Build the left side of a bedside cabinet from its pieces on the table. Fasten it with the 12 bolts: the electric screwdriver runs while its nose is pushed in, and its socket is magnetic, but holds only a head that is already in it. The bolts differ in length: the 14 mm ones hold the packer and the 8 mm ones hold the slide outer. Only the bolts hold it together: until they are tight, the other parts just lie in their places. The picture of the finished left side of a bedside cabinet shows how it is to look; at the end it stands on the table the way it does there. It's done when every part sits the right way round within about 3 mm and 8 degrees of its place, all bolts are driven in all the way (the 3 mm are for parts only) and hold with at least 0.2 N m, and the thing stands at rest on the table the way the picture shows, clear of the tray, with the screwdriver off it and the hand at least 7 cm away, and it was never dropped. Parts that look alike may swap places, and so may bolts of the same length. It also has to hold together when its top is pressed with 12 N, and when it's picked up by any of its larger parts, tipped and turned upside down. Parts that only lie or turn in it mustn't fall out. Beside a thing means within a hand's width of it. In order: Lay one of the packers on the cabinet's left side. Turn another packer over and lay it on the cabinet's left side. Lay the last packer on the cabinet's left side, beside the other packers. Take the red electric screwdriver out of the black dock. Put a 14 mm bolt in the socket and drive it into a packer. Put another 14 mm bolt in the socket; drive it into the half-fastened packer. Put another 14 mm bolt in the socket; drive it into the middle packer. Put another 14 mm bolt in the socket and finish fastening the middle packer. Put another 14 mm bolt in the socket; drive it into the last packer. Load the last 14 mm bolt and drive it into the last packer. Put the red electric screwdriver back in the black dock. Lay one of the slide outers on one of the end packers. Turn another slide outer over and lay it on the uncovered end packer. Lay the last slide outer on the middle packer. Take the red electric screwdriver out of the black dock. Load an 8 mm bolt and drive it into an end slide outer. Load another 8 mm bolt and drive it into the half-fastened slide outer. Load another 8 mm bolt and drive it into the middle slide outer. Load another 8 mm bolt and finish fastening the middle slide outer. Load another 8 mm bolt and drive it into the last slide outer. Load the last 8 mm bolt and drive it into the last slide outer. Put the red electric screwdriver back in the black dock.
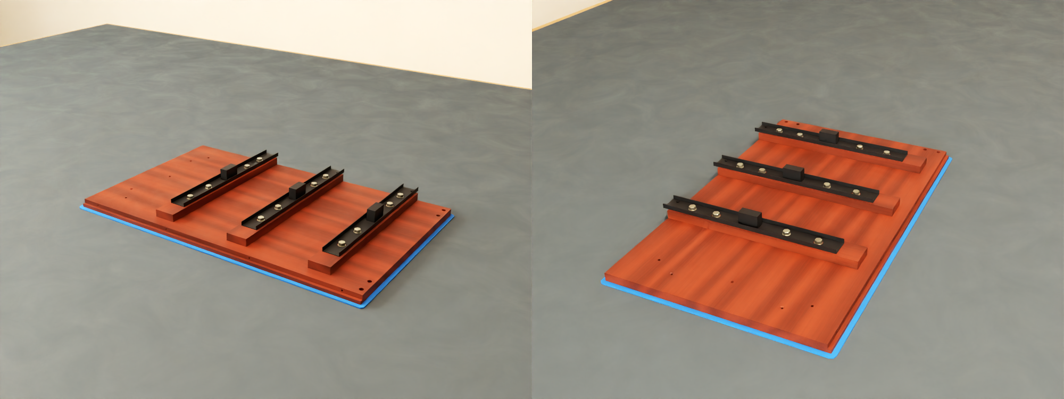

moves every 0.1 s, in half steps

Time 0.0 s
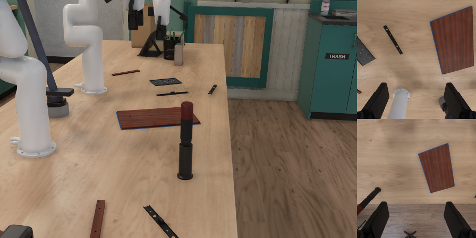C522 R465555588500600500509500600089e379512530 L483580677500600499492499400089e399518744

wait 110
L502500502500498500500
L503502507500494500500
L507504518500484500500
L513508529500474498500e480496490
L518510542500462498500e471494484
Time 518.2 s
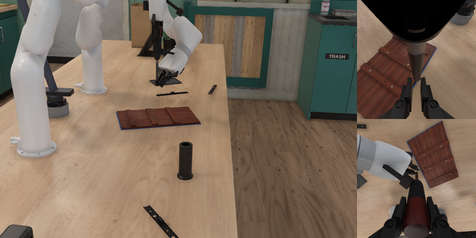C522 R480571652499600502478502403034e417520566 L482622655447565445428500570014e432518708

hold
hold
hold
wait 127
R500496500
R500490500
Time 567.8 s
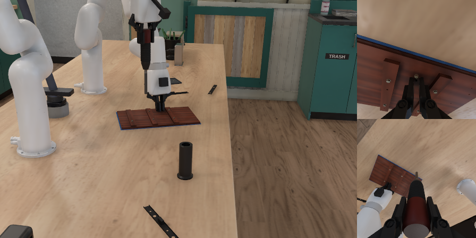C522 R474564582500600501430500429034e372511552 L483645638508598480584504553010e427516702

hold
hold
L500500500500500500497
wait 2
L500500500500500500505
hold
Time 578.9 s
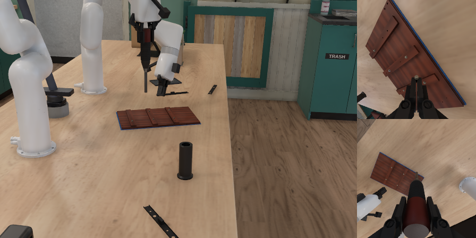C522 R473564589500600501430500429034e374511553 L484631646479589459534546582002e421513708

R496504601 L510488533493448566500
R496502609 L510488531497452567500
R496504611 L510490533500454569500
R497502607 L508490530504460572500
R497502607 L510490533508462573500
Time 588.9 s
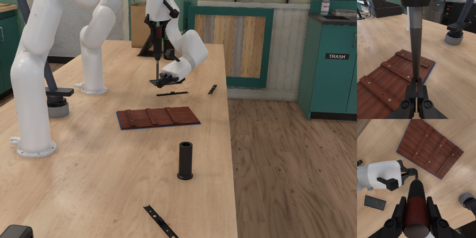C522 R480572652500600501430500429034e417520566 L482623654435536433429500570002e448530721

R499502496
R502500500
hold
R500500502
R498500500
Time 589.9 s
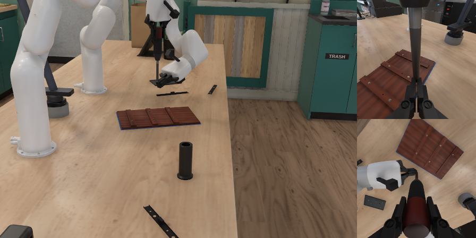C522 R480572651499600501431500427034e418521566 L482623654435536433429500570002e448530721

R498500502498434500500e511504494
R500500500500424500500
R500500500500434500500
R500500500500462500500
hold
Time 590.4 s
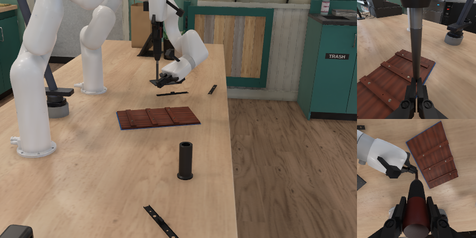C522 R480572652499600501478501403034e420521565 L482623654435536433429500570002e448530721

hold
hold
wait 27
R500500498500486500500
R500500500500456500500
R500500500498432500500
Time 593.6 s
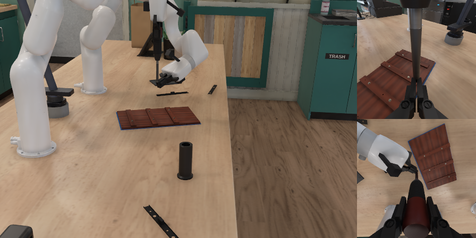C522 R480572651499600501491501400034e420521565 L482623654435535433429500570002e448530721

R500498502498424500500
R500498498500438500500
R500498498500466500500
hold
hold
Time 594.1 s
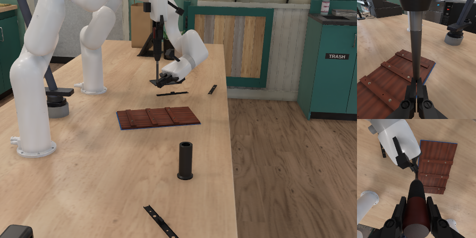C522 R480572652499600500533500406034e421522564 L482623654435535433429500570002e448530721

R500498498
hold
hold
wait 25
R500496500
hold
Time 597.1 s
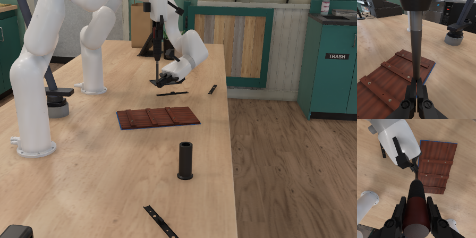C522 R480572652499600500532501405034e421522564 L482623654434535433429500570002e448530721

hold
hold
hold
hold
hold
hold
hold
R500496498
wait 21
R500498500
L498502500500500500514
R498500498 L498502500500500500508
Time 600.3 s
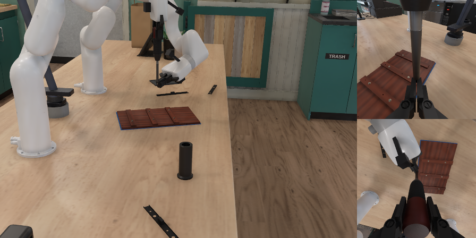C522 R480572652499600500533501405034e421522564 L482623654435535433429500570002e448530721

R498498498
hold
hold
hold
hold
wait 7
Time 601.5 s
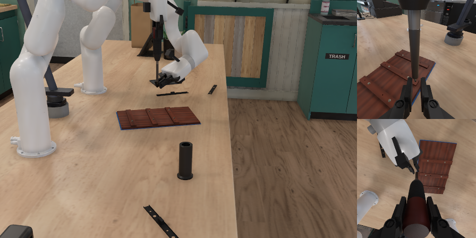C522 R480572651499600500532500405034e421522564 L482623654434535433429500570014e448530721

hold
hold
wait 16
L505500505
R498498500 L512500513
R496496497 L524502525
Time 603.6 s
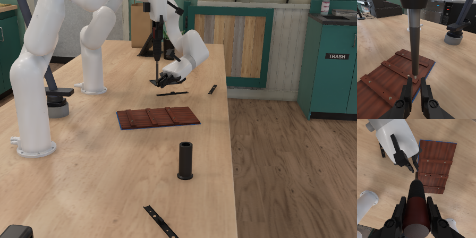C522 R480572651499600500532500405034e421522564 L484623656434535433429500570014e449530722

R495494495 L532500533
R495494493 L541496541
R495496493 L550490547
R490498490 L554484554
R481502484 L558476558
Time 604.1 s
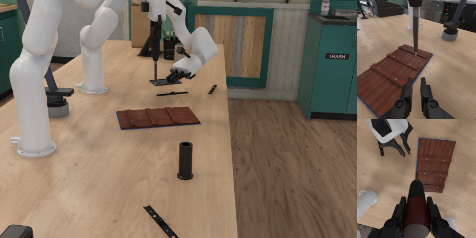C522 R478572649499600500532500405034e419520563 L495621668435535433429500570014e453535725

R466512475 L554474556
R455526462 L547476548
R438536453 L536482534
R425540448 L524486523
R424548444 L510494510
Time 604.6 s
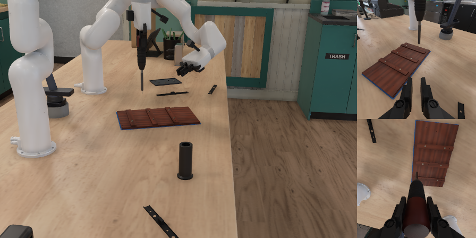C522 R463580639500600500533500406034e398512557 L505616678435535433429500570014e456540729

R433548446
R450546453e400502512 L500500498
R462538468 L500500500
R477528483
R489518492
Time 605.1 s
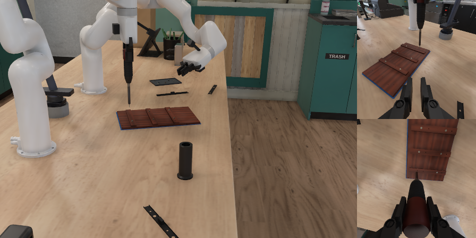C522 R452591630500600500532500405034e375512559 L505616678434535433429500570014e457541729

hold
R498500500
hold
R500498500
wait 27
R500500500
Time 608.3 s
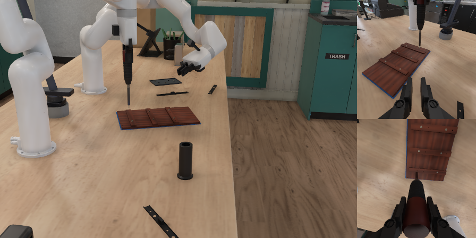C522 R452591630500600500533500405034e374512559 L505616678434535433429500570014e457541729

R500504500
R500508498
R500510498
R500510500
R500510500
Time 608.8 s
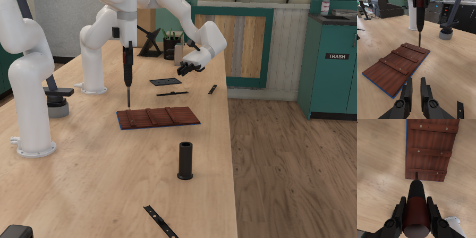C522 R452594630499600500532500405034e375512559 L505616678434535433429500570014e457541729

R500510500
R500510498
R500508500
R500506500
R500508500
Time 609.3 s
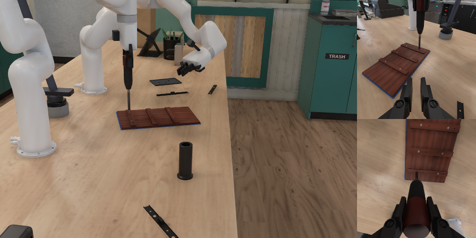C522 R452597630500600500533500405034e376512559 L505616678434535433429500570014e457541729

R500508500
R500506500
R500502500
R500502500
hold
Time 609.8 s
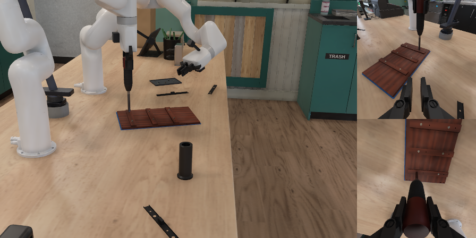C522 R452598630500600500532500405034e376512559 L505616678434535433429500570014e457541729

hold
R500498500
hold
hold
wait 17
R500500500
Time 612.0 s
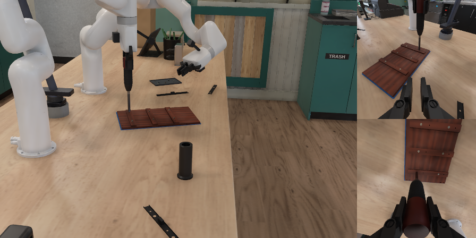C522 R452598630500600500532500405034e376512559 L505616678434535433429500570014e457541729

R500506500
R500510500
R500514500
hold
hold
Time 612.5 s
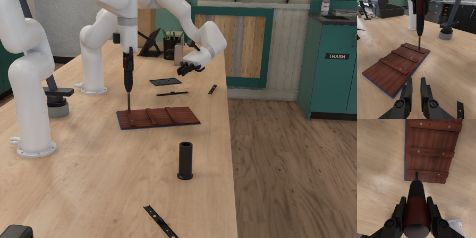C522 R452599630499600499532500405034e377511559 L505616678434535433429500570014e457541729

hold
hold
R498510498
hold
hold
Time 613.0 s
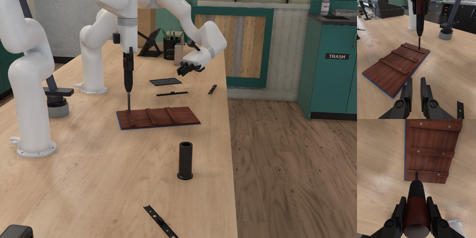C522 R452599630499600500532500405034e377511559 L505616678434535433429500570014e457541729

hold
R498510500
hold
hold
hold
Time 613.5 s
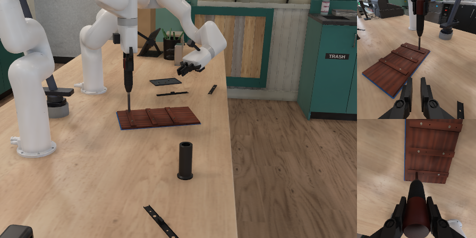C522 R452599630499600499532500405034e378511559 L505616678434535433429500570014e457541729

R498510498
hold
hold
hold
R498510500
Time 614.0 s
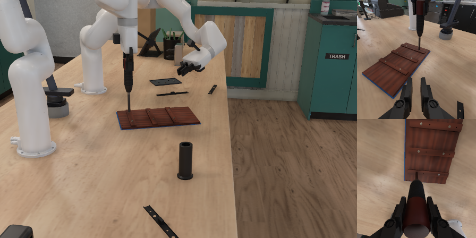C522 R452600630499600499532500405034e378511559 L505616678434535433429500570014e457541729

hold
hold
hold
R498510498
hold
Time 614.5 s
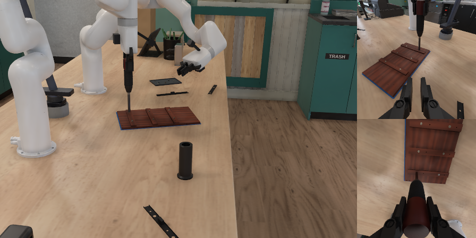C522 R452600630499600499532500405034e378511559 L505616678434535433429500570014e457541729

hold
hold
R498510500
hold
hold
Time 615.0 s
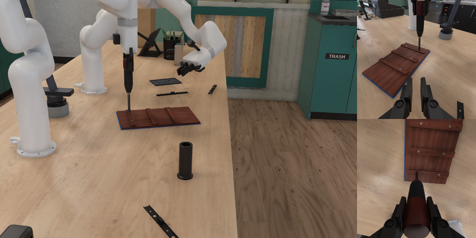C522 R452600630499600499532500405034e378511559 L505616678434535433429500570014e457541729

hold
R498510498
hold
hold
R498510500
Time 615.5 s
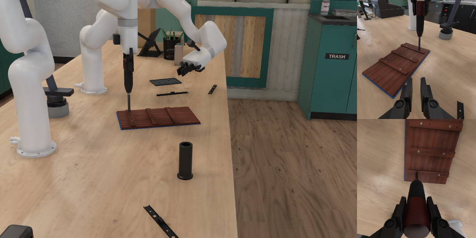C522 R452600630499600499532500405034e378511559 L505616678434535433429500570014e457541729

hold
hold
R498510498
hold
hold
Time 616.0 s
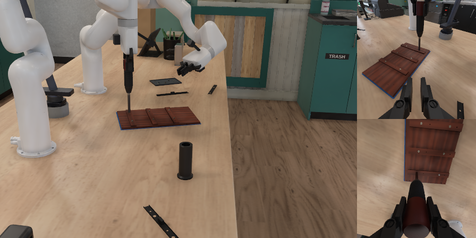C522 R452600630499600499532500405034e378511559 L505616678434535433429500570014e457541729

hold
R498510500
hold
hold
hold
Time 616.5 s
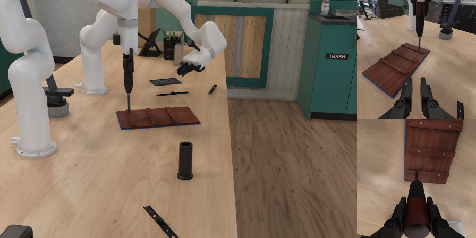C522 R452600630499600499533500405034e378511559 L505616678434535433429500570014e457541729

R498510498
hold
hold
R498510500
hold
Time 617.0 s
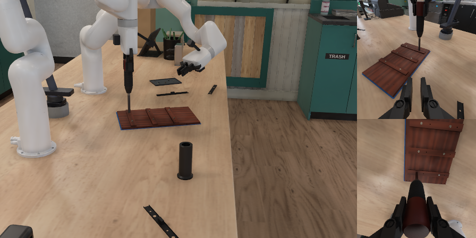C522 R452600630499600499533500405034e378511559 L505616678434535433429500570014e457541729

hold
hold
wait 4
Re531494469
hold
hold
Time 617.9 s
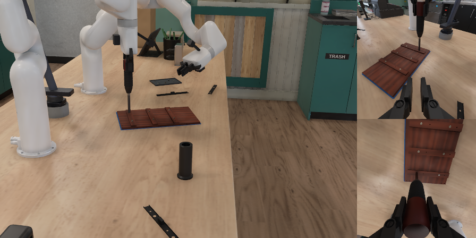C522 R452600630499600499532500405034e382511555 L505616678434535433429500570014e457541729

hold
R498488498
R500450498
R500438498
R502454502
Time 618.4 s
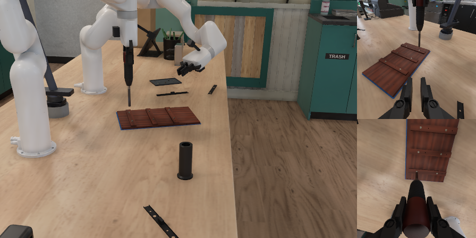C522 R453592629500600500533500405034e379511554 L505616678434535433429500570014e457541729

hold
R500498498
hold
hold
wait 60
R500498498 L500502502500500498536
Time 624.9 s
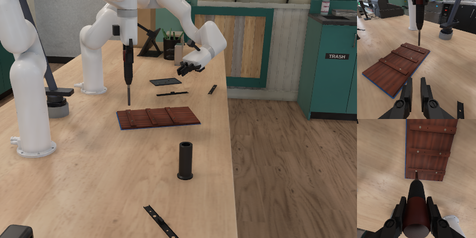C522 R453591629500600500532500405034e379511554 L505616678434535433429500570014e457541729

R504496489 L496506507504502491500
R510492469 L491512516510504482500
R521488445 L484520529519506467500
R529486426 L480532537525508456500
R536484411 L477536544531510447500
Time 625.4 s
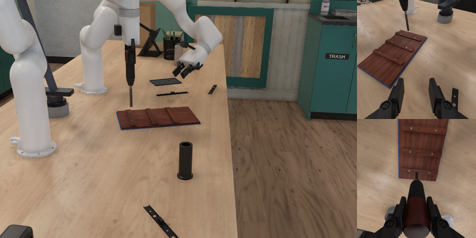C522 R456590619500600500533500405034e374511553 L502620683442556441432507573047e449531726

R538480404 L474540546536514444500
R536476401 L475540552538516442500
R534478401 L473542552540518443500
R534482401 L471540553542520443500
R536484403 L472536547543520447500
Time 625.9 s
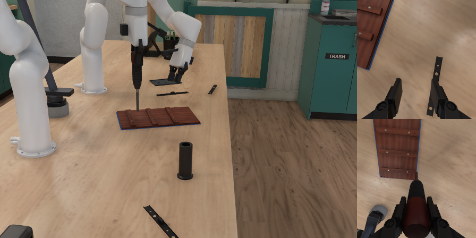C522 R465585594499600500533500405034e369512550 L496631696472592472449511585050e424515716

R538480402 L474532546540518453500
R538478402 L480528537534516462500
R536478403 L489520526524512472500
R536480401 L493512513516508483500
R536480401
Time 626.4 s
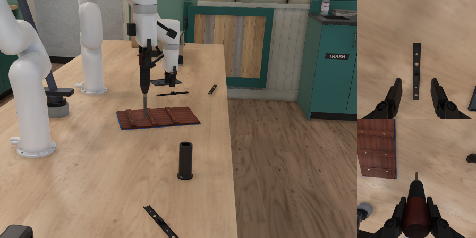C522 R475581568499600500533500405034e370512550 L492637705499600498462501592050e410511710

R534478401
R535482399
R536482403
R534484411
R527484428
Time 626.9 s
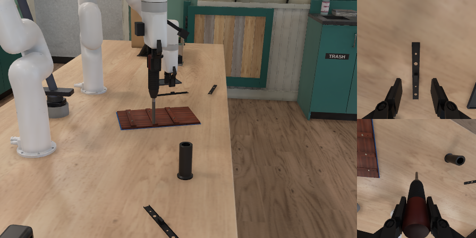C522 R484576543499600500533500405034e377511548 L492637705500600499462501593050e410511710

R518486449
R512492470
R506494489
hold
hold
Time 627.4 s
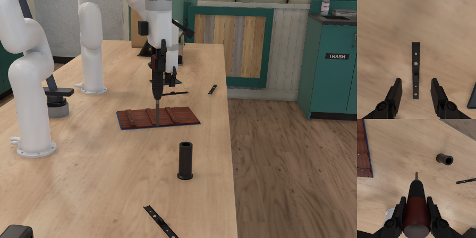C522 R487575536500600500532500405034e381510548 L492637705500600499462501593050e410511710

R500498500
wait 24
L500502500500500500472
L504508501
L508514502
L513524505500502500500
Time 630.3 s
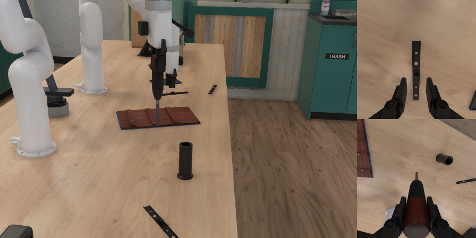C522 R487575536500600500533500405034e381510548 L493639705500600499462501593029e412511711

L515532505
L513536505
L510528502
L504520501
L502512500
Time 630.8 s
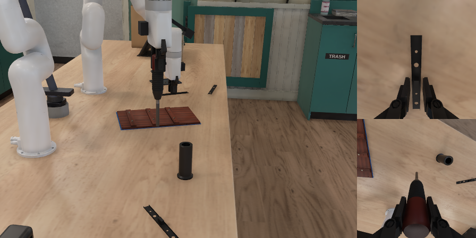C522 R487575536500600500533500405034e381510548 L495646706500600499463501593022e421514714

hold
hold
hold
L498500500500500500478
hold
hold
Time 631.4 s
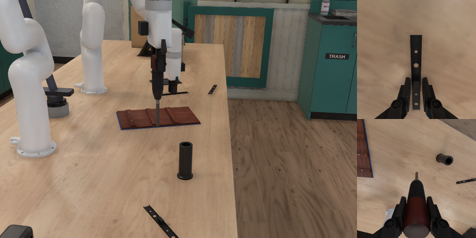C522 R487575536500600500532500405034e381510548 L495647706500600499463501593016e421514714

hold
hold
hold
hold
hold
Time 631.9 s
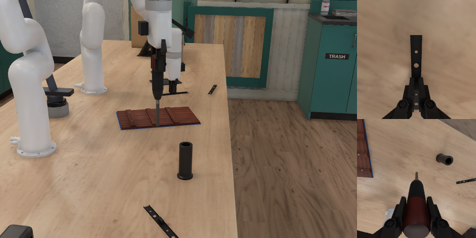C522 R487575536500600500533500405034e381510548 L495647706500600499463501593007e421514714

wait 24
L500496500
L500488500
L500472500
L500456500
L501446494500496500500
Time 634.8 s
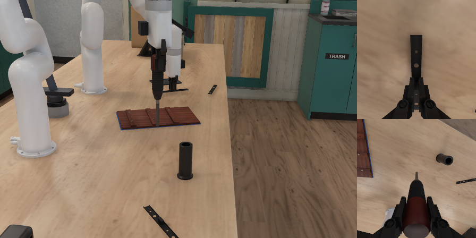C522 R487575536500600500533500405034e381510548 L495642706500600499463501593007e417512712

L502444480500488500500
L501456455500478500500
L500472431500466500500
L500488410500458502500
L502492398500452500500
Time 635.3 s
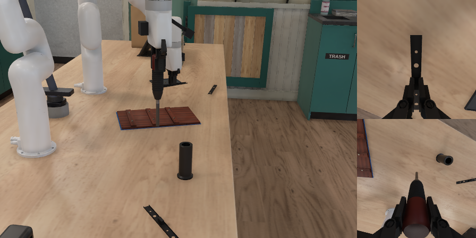C522 R487575536500600500532500405034e381510548 L495632693501600499442501582007e410511709

L501496392500450500500
L501498392500448500500
L501500392498446500500
L500502390498446500500
L499502394498446500500
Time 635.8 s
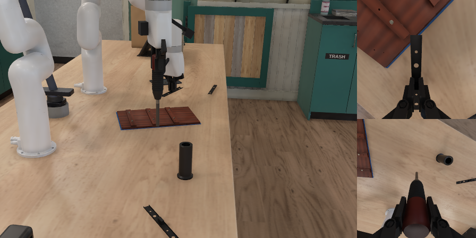C522 R487575536500600500532500405034e381510548 L495632665501600499412501547007e417513706

L499500396498446500500
L500498396500448500500
L500498396500448502500
L504498401500448500500e547522477
L503502405498450500500
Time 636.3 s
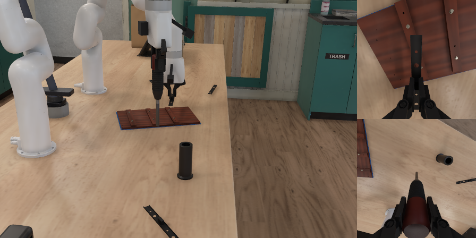C522 R487575536500600500532500405034e381510548 L496632638500600499400500501007e429517701

L502510419498458500500
L502522437498468500500
L503532466500480500500
L503536484
L503530496
